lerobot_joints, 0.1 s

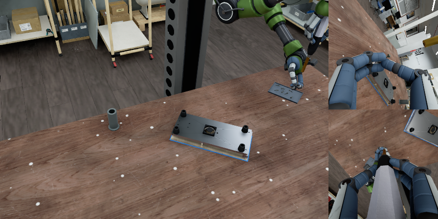R joints -10 37 95 31 -102 144, 644 -64 1183, 0 0 -100, -48 -88 0, 19, tips 0 -17 145, 12 20 146, -12 19 146. L joints -12 18 47 123 -75 20, 637 -71 970, 63 -75 -21, -30 -48 83, 0, tips 0 4 129, 12 -4 131, -12 -4 131. Torso joints 743. Base. Camera 1071 -1044 1683, -59 44 -68, 59 81 2
{"right_j1.pos": -10.3, "right_j2.pos": 36.8, "right_j3.pos": 95.2, "right_j4.pos": 30.6, "right_j5.pos": -102.2, "right_j6.pos": 144.0, "right_grip.pos": 15, "right_thumb_x.pos": 0.0, "right_thumb_y.pos": -16.5, "right_thumb_z.pos": 144.7, "right_index_x.pos": 11.5, "right_index_y.pos": 20.3, "right_index_z.pos": 145.9, "right_middle_x.pos": -11.5, "right_middle_y.pos": 18.8, "right_middle_z.pos": 145.7, "left_j1.pos": -11.6, "left_j2.pos": 17.7, "left_j3.pos": 47.4, "left_j4.pos": 123.4, "left_j5.pos": -74.7, "left_j6.pos": 20.5, "left_grip.pos": 0, "left_thumb_x.pos": 0.0, "left_thumb_y.pos": 4.5, "left_thumb_z.pos": 129.2, "left_index_x.pos": 11.5, "left_index_y.pos": -4.1, "left_index_z.pos": 131.0, "left_middle_x.pos": -11.5, "left_middle_y.pos": -4.4, "left_middle_z.pos": 131.3, "t1.pos": 742.6, "forward.pos": 0.0, "left.pos": 0.0, "turn_left.pos": 0.0}

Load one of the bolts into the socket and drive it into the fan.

{"right_j1.pos": -10.3, "right_j2.pos": 36.9, "right_j3.pos": 95.2, "right_j4.pos": 30.6, "right_j5.pos": -102.3, "right_j6.pos": 144.0, "right_grip.pos": 4, "right_thumb_x.pos": 0.0, "right_thumb_y.pos": 11.4, "right_thumb_z.pos": 130.5, "right_index_x.pos": 11.5, "right_index_y.pos": -3.3, "right_index_z.pos": 135.7, "right_middle_x.pos": -11.5, "right_middle_y.pos": -5.7, "right_middle_z.pos": 134.0, "left_j1.pos": -11.6, "left_j2.pos": 17.7, "left_j3.pos": 47.4, "left_j4.pos": 123.5, "left_j5.pos": -74.7, "left_j6.pos": 20.4, "left_grip.pos": 0, "left_thumb_x.pos": 0.0, "left_thumb_y.pos": 3.9, "left_thumb_z.pos": 128.2, "left_index_x.pos": 11.5, "left_index_y.pos": -2.9, "left_index_z.pos": 130.0, "left_middle_x.pos": -11.5, "left_middle_y.pos": -2.9, "left_middle_z.pos": 130.3, "t1.pos": 742.7, "forward.pos": 0.0, "left.pos": 0.2, "turn_left.pos": 0.0}
